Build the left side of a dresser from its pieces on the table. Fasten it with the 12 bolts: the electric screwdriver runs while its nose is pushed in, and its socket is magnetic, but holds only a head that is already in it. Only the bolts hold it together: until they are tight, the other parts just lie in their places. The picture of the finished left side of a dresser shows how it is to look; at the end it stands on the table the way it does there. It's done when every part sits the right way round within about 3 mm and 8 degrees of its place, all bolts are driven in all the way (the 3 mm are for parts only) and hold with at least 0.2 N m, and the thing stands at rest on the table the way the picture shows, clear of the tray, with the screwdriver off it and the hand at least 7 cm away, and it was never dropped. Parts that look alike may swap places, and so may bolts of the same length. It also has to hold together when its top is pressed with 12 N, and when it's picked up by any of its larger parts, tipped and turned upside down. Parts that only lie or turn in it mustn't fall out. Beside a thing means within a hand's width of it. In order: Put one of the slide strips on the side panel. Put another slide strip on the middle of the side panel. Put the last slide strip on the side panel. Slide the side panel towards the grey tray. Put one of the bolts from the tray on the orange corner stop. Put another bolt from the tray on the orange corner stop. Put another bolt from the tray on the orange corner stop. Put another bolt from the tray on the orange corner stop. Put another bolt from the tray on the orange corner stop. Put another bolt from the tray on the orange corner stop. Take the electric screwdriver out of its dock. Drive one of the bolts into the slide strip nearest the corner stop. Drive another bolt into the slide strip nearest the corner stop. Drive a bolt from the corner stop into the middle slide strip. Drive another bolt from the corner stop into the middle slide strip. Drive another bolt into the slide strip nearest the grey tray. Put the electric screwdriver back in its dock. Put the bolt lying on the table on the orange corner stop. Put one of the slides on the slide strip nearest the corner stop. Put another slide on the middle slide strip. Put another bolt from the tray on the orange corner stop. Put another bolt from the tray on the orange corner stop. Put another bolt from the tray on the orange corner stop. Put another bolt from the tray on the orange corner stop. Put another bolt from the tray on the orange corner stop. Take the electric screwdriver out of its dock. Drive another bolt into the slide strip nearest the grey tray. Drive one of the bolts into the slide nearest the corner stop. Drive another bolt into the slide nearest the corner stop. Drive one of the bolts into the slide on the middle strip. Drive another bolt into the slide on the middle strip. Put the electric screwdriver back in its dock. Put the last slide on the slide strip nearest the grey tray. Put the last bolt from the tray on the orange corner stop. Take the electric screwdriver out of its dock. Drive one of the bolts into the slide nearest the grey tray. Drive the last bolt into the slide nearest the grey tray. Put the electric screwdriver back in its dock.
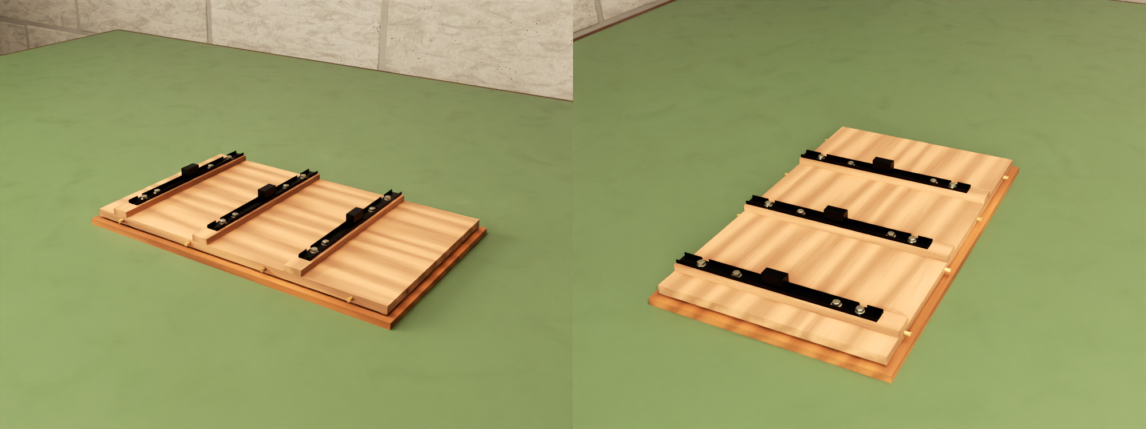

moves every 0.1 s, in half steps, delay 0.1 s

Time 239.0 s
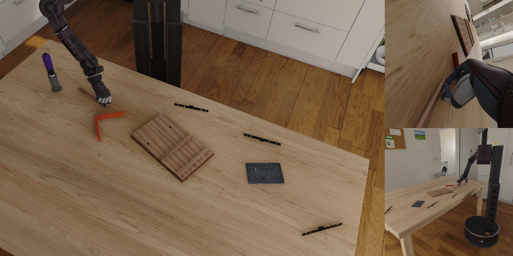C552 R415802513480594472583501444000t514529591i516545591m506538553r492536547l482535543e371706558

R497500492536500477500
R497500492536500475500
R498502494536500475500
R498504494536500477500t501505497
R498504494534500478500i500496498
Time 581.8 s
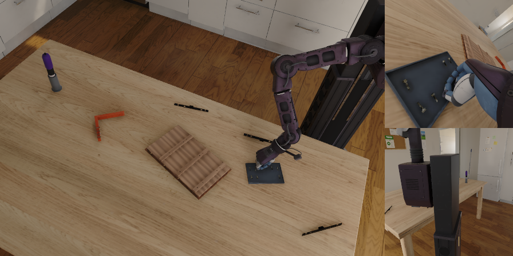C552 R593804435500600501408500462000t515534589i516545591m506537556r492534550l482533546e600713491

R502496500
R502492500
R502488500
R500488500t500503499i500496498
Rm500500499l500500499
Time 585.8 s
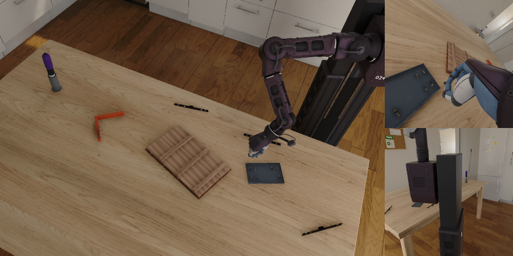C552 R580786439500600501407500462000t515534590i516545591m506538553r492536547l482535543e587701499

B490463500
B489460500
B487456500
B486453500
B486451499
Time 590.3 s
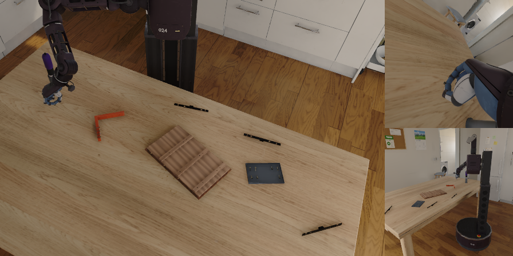C552 R368786497500600501407500462000t515534590i516545591m506538553r492536547l482535543e373701558

hold
Rm500500501
hold
hold
Rl501499501
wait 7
R506500498500496500500
R519502493500486502500
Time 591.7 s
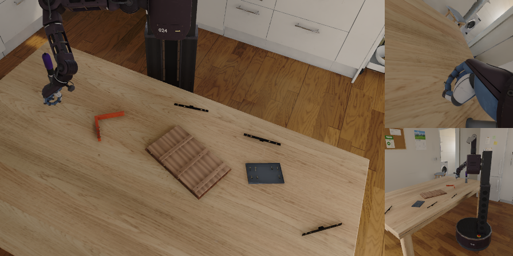C552 R367786497500600501407500462000t515534590i516545591m506538555r492536548l482534545e373701558

R533504488498472504500
R549506484498458504500
R562508481498448504500
R568508479496442504500
R570508479496440504500
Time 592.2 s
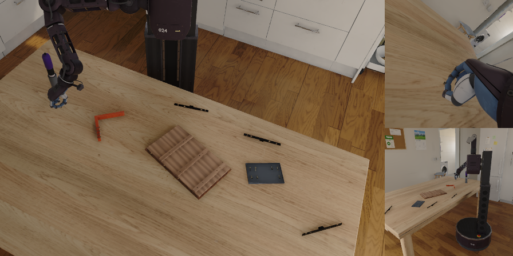C552 R376788494497600500420498440000t515534590i516545591m506538555r492536548l482534545e373702558

R570506479494438504500
R572506479494438504500
R572504479494438504500
R570504479494438502500
R570504477494438500500
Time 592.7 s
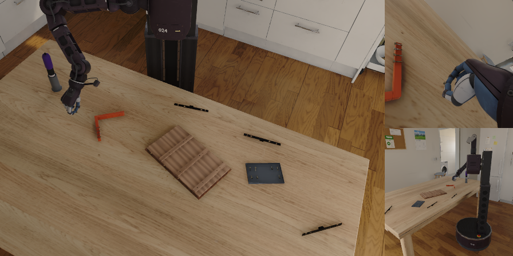C552 R392789489495600493460492409000t515534590i516545591m506538555r492536548l482534545e374705557

R568506477494440500500
R564506477492444499500
R558508478492448499500
R552506482494454500500
R543508485496462498500
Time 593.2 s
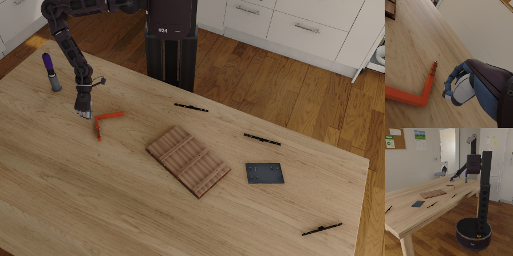C552 R408791484500599487507487401000t515534590i516545591m506538555r492536548l482534545e374709555

R529518490498474498500
R517526493498484498500
R508530499
R504522500500498500500
R502512500
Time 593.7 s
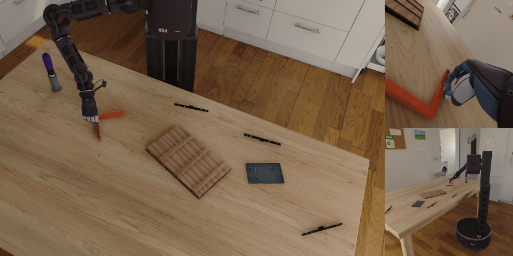C552 R414796482504599485528484405000t515534590i516545591m506538555r492536548l482534545e376714553

hold
R502500500
hold
hold
Rt501502499
hold
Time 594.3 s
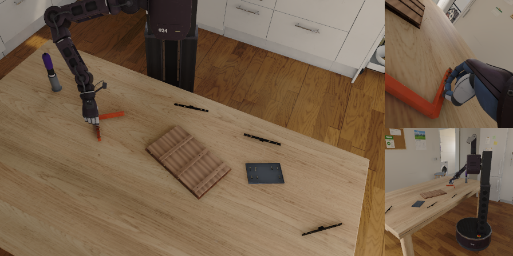C552 R414797482504599485528485405000t515534590i516545591m506538555r492536548l482534545e376716553

hold
hold
hold
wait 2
R500504500
R500508500
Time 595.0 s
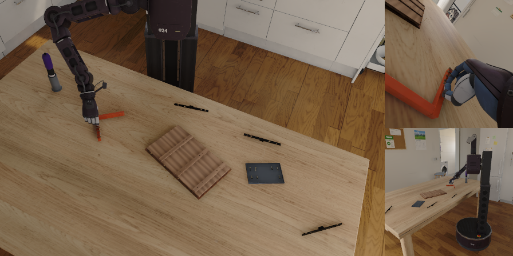C552 R414797482504599485528485405000t515534590i516545591m506538555r492536548l482534545e376716553

R500510500
R502508500
R502506500
R502506500
hold
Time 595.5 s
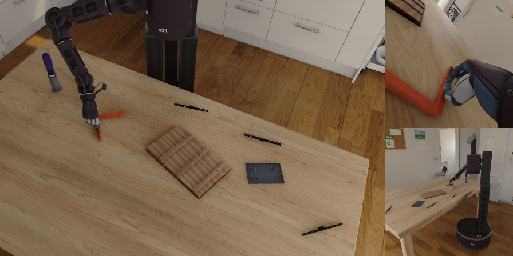C552 R414799482504599485528485405000t515534590i516545591m506538555r492536548l482534545e376717553

hold
hold
Rt500503499i500495497l500501499
Rm500500499r499500499
hold
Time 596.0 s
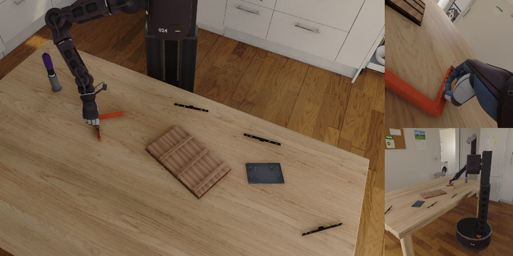C552 R414800482504599485528485405000t515534590i516545591m506538555r492536548l482535544e376717552

Rm500500498l500500499
hold
R502500500
R502502500r500501499
hold
R502502500
R500504498
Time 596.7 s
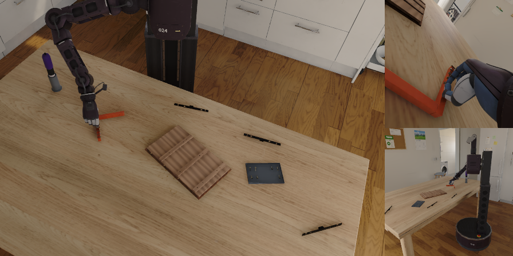C552 R414800482504599485528485405000t515534590i516544591m506537553r491536547l482535543e376718552

hold
R498502498
R496502498
R494500498
hold
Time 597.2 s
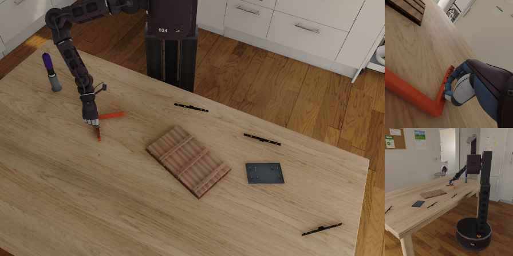C552 R414800482504599485528485405000t515534590i516544591m506537553r491536547l482535543e376718552

hold
R500502498500500502500
hold
hold
Re501510510
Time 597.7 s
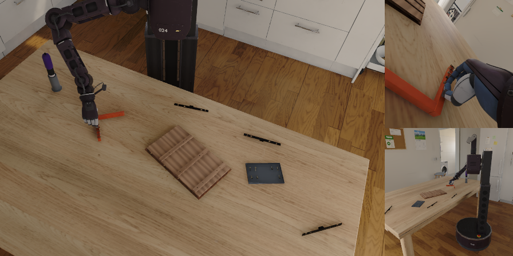C552 R414800481503599485528485405000t516534590i516544591m506537553r491536547l482535543e376717552

Rt499503499
R500502500
Rt499502499i501496497
Rt500501500i501498499
Rt500499500i500501500
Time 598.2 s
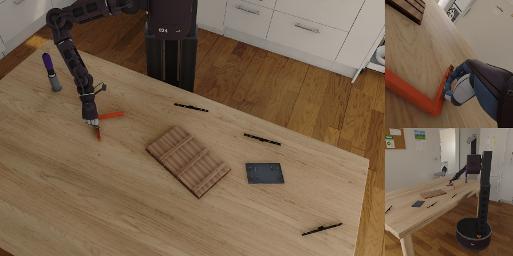C552 R414800481503599485528485405000t516534590i516545591m506537553r491536547l482535543e377719554

Rt500497500i499503500
Rt500496500i499504500
hold
Rt500496501
hold
Rt500496502
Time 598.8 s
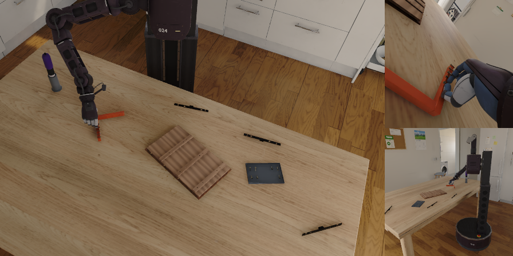C552 R413800481503599485528485405000t516532589i515549591m506537553r491536547l482535543e377719554

hold
R502498500t500496502
R502492500t500496502
R500484500t500496502
R494476500t500499501m500500501r500500501l500500501
R488472499t499501500i500501500m500499505r500498503l500500502
R484476499m500498506r501497504l500499502
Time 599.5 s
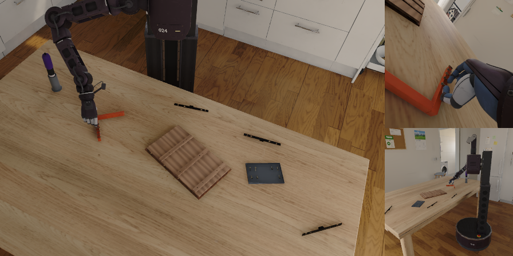C552 R413798482503599485528485405003t516527591i515549591m506537553r491536547l482535543e376716554

R484482499m500499506r500499503l501498505
R490490499m499500505r500500502l500499503
Rr500500502l500500503
Rm500500502l500500501
Rm500501502r500500502l501499502
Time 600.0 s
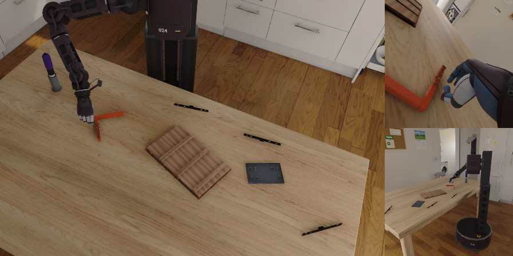C552 R410794481503599485528485405002t515529591i515550591m505536560r492535551l482533548e375712555

Rr500500502
Rl500500501
Rr500500502l500500501
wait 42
R502494500
R502486500
R502478500
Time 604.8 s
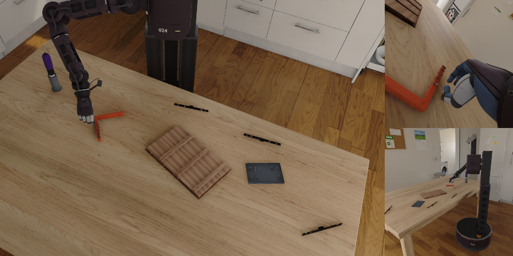C552 R410793481503599485528485405002t515529591i515550591m505537563r492534555l482532550e375712555

R502472500
R502470500
R502472500
R504480498
hold
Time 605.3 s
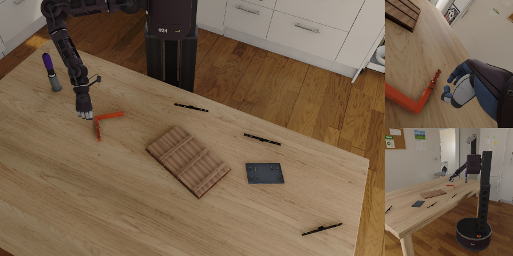C552 R410787481503599485528485405002t515529591i515550591m505537563r492534555l482532550e374708555

hold
R500500500
hold
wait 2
B500502500
B502507500
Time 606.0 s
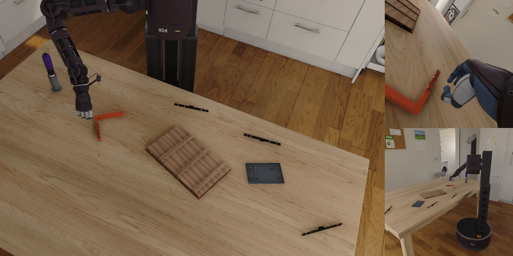C552 R410787481503599485528485405002t515529591i515550591m505537563r492534555l482532550e374707556

B505516500
B508526499
B510536499
B512543499
B514550500
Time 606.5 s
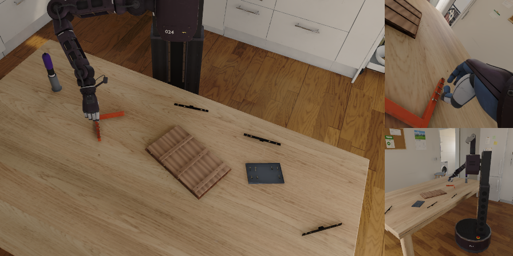C552 R419787479503599485528485405002t515529591i515550591m505537563r492534555l482532550e384707553

B516557499
B517562499
B518566499
B519568499
B519569499
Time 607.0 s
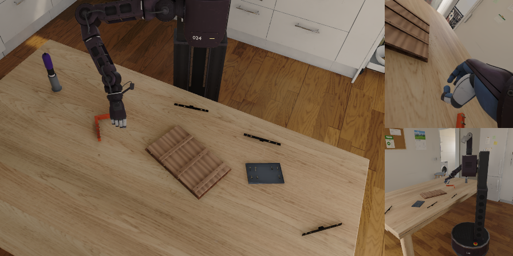C552 R449787471503599485527485405002t515529591i515550591m505537563r492534555l482532550e414707545

B519570499
B519569499
B519566499
B517561499
B516556499
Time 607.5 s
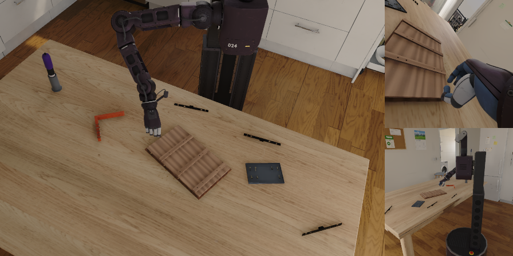C552 R481787462503599485527485405002t515529591i515550591m505537563r492534555l482532550e449707536

B514549499
B511541499
B509533499
B507524500
B504515500
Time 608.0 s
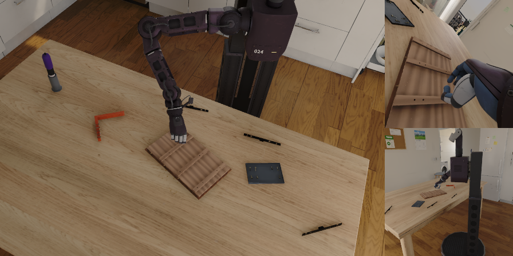C552 R508787455503599485527485405002t515529591i515550591m505537563r492534555l482532550e473707530

hold
hold
hold
hold
hold
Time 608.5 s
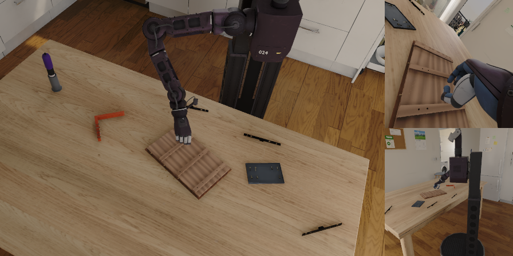C552 R512787454503599485527485405002t515529591i515550591m505537563r492534555l482532550e477707529

hold
hold
hold
hold
hold
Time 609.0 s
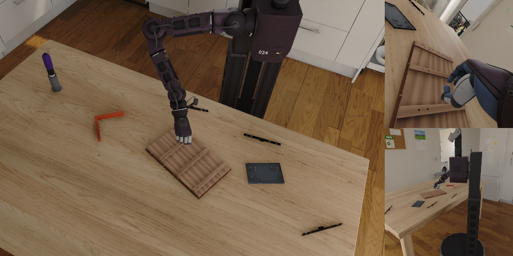C552 R512787454503599485527485405002t515529591i515550591m505537563r492534555l482532550e477707529

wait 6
R504500498
R518500495496494494500
R537502491493486487500
R559504482487476481500
R578504476484468479500
R590506471482464475500
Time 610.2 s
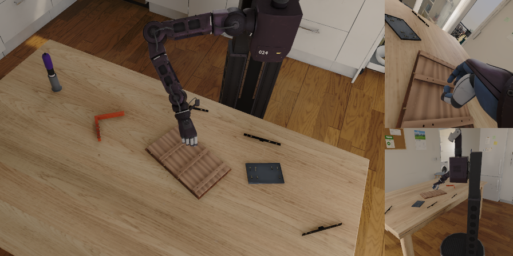C552 R520787451514597480535477409002t515529591i515550591m505537563r492534555l482532550e478710527

R597506469480460474500
R597506469482456477500
R597506469483454483500
R595504467485450489500
R599504467488444493500
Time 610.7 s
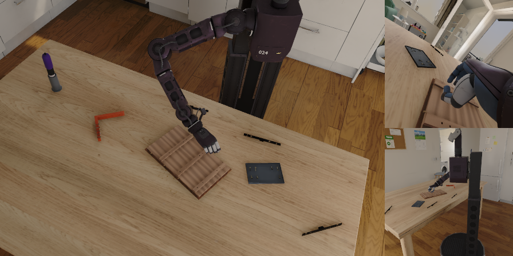C552 R543789444539589476558456431002t515529591i515550591m505537563r492534555l482532550e483722516

R597502465492442501500
R595500467493442510500
R588500471495442520500
R582500472496442526500e572480397
R576500474498446532500
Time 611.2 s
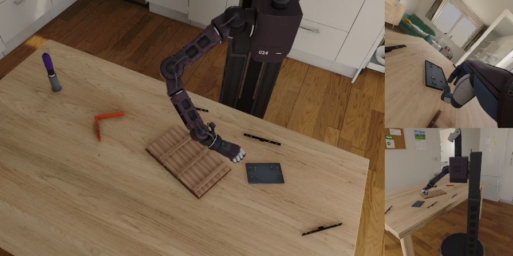C552 R566789436542590491585457470002t515529591i515550591m505537563r492534555l482532550e495724492

R572502477497448534500
R566500479495452538500
R559502482495458538500
R549502486495464538500
R543508491495468534500
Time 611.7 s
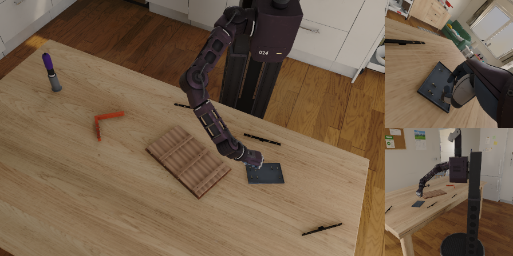C552 R580790431516599500598484509002t515529591i515550591m505537563r492534555l482532550e515716471

R531522494496478526500
R520536498497488516500
R510540501
R504534504498498502500
R502520504
